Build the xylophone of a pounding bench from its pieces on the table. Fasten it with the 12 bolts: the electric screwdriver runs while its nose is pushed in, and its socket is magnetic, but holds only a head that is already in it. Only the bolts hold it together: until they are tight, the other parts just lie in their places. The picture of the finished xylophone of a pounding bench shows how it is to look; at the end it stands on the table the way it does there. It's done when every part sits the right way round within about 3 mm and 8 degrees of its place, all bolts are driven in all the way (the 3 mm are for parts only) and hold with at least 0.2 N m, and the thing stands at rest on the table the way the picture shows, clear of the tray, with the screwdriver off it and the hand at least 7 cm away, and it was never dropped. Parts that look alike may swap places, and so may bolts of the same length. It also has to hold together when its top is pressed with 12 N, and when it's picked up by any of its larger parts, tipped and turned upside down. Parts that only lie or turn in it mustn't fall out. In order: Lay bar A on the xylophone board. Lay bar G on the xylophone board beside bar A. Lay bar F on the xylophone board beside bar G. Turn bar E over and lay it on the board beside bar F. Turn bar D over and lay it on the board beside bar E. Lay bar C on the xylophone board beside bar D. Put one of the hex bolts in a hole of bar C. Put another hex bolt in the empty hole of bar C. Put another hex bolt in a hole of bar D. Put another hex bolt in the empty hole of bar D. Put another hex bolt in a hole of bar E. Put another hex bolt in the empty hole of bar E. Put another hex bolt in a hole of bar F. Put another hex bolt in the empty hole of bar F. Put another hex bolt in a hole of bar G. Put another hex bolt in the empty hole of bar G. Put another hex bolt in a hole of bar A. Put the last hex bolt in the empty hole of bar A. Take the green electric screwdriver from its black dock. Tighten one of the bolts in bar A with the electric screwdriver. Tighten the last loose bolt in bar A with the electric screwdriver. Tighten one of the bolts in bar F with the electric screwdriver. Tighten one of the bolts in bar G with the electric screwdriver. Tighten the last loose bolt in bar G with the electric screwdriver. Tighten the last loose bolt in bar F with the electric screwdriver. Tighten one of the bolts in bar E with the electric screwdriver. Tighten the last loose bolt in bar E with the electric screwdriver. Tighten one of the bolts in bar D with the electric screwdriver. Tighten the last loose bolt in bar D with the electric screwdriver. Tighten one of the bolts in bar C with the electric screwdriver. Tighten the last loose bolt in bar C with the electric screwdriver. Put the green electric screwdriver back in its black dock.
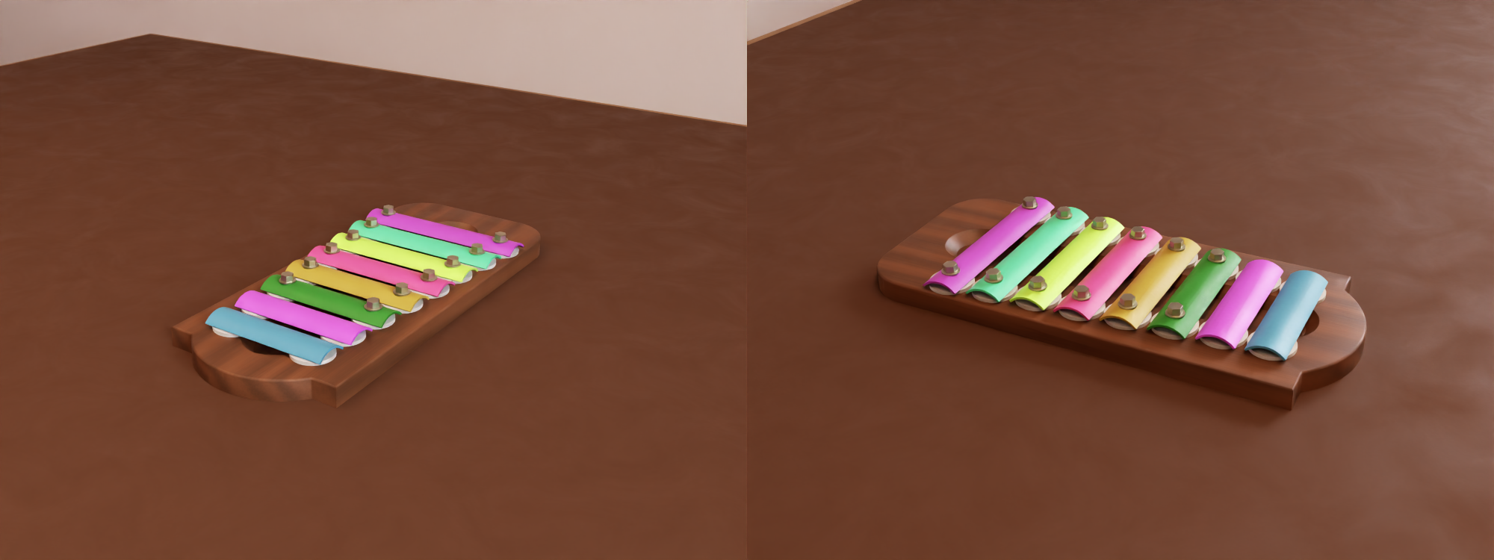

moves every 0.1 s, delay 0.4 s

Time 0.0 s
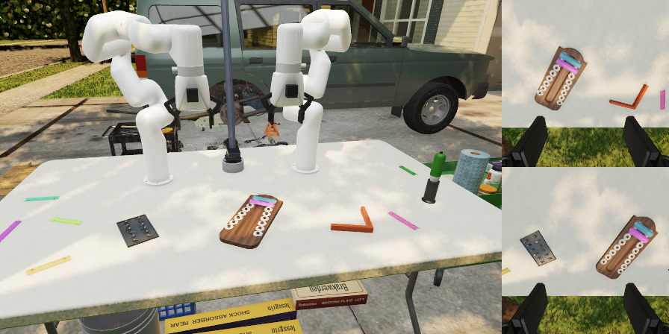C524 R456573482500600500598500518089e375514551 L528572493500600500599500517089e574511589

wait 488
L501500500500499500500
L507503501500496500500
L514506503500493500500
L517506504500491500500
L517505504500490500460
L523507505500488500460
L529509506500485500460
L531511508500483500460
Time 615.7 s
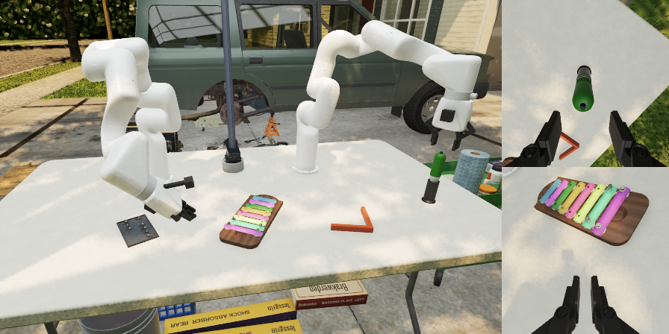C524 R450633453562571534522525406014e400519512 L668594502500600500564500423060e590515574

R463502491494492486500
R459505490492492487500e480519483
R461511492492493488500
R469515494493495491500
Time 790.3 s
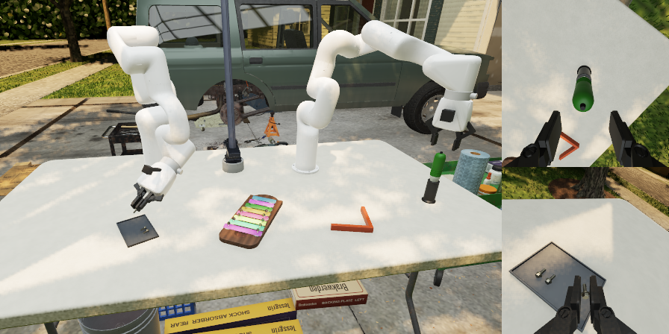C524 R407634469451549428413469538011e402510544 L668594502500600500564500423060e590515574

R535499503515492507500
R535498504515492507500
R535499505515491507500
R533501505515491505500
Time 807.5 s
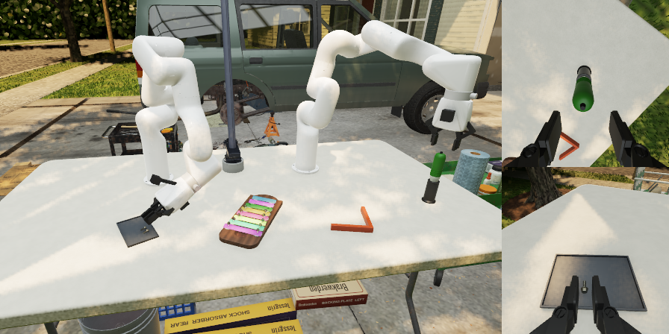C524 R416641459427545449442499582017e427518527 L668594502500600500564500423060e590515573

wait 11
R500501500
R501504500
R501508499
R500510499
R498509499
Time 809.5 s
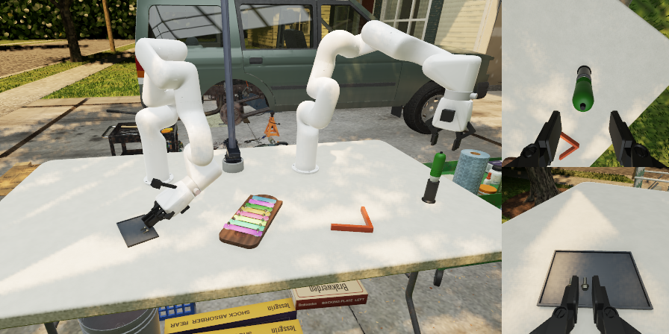C524 R416644459427546449442499582017e430520525 L668594502500600500564500423060e590515573

R496500498
R496500498
hold
hold
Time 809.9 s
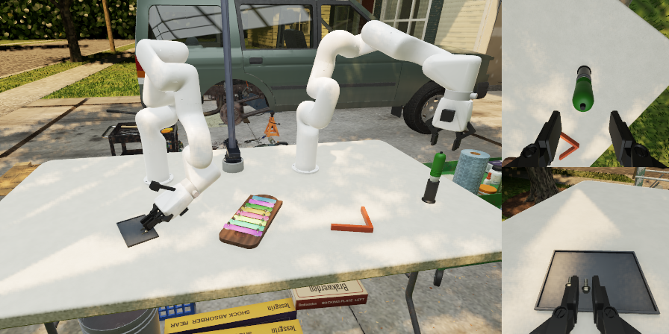C524 R415645458427546449442499581017e431521523 L668594502500600500564500423060e590515573

hold
R501500500500500500483
hold
R500500500
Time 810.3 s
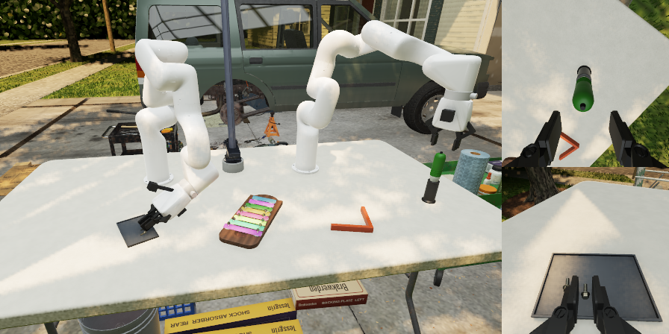C524 R414645457427546449442499582017e431521523 L668594502500600500564500423060e590515573

hold
hold
hold
hold
hold
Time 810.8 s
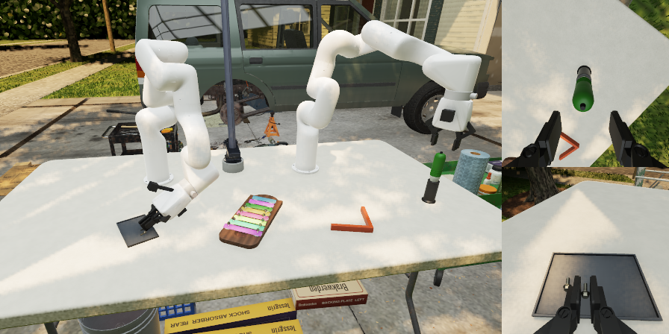C524 R414645457427546449442499581011e431521523 L668594502500600500564500423060e590515573

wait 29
R500498500
R500493501
R503487501501499500500
R509481502505498501500
R515480503509497502500
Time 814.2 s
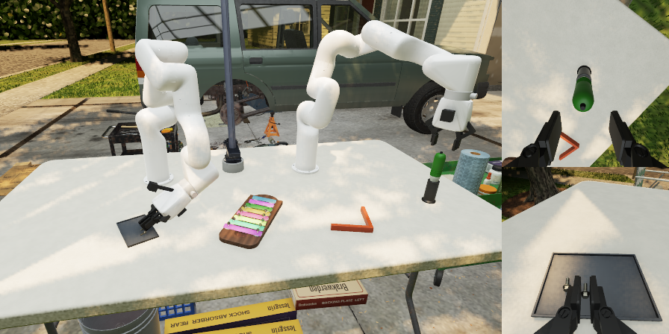C524 R414645457427546449442499582011e431521523 L668594502500600500564500423060e590515573

R522485504513495502500
R525491506515493503500
R527494507516492503500
R526497507516493502500
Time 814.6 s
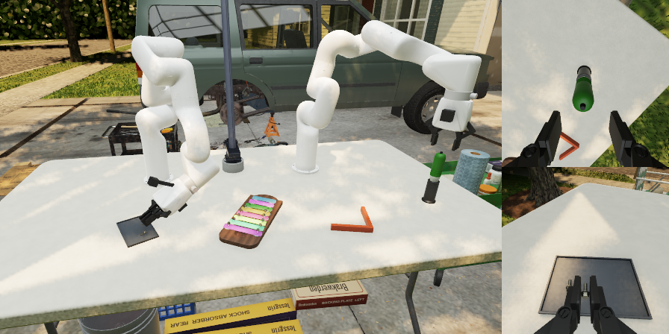C524 R415640458428547449441496580011e426518527 L668594502500600500564500423060e590515573

R528497505516492502500
R527498505516492502500
R528499506516491501500
R526500506515491501500
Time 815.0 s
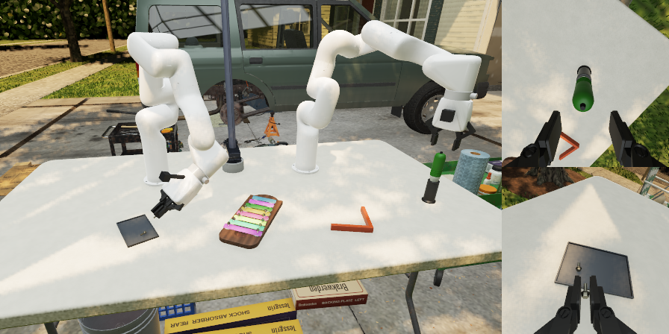C524 R426635460431555453433477571011e422515531 L668594502500600500564500423060e590515573

R526499506515491501500
R525498506515490501500
R525499506514490501500
R525500505514490501500
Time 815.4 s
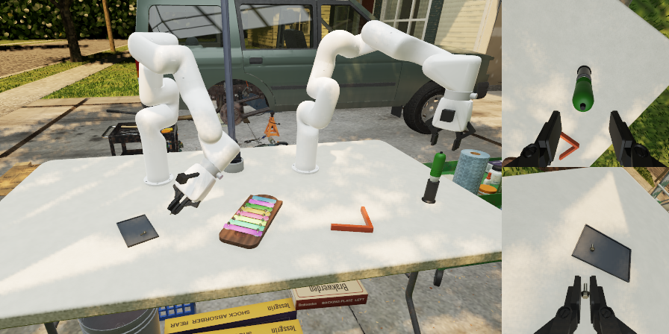C524 R438634463435564459426460554011e422515531 L668594502500600500564500423060e590515573

R525500505514489500500
R525500506514489499500
R525500506514489499500
R525500505514489500500
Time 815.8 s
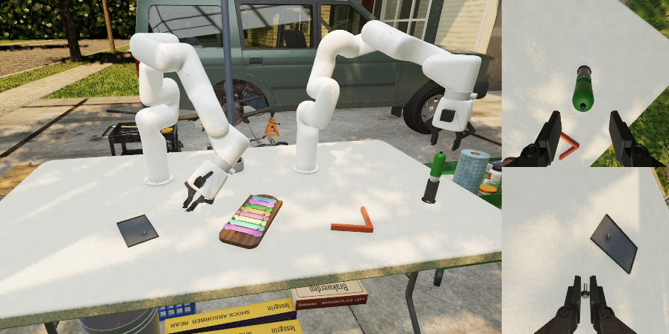C524 R450634465440572465420449531011e424515531 L668594502500600500564500423060e590515573

R526500506513488499500
R527500507513488499500
R526499506513488499500
R525499507513488498500
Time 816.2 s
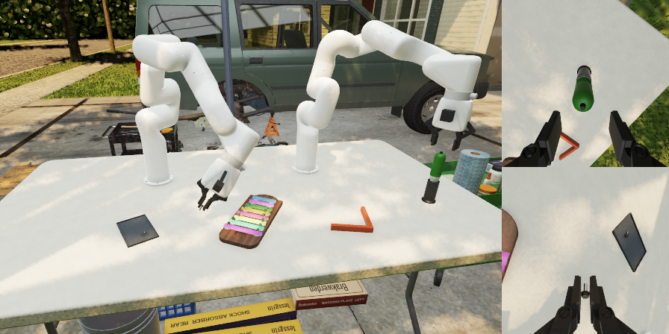C524 R461634468446579472417445505011e426516530 L668594502500600500564500423060e590515573

R525499507512487497500
R526498507512487497500
R524500507512487498500
R524500506512487497500
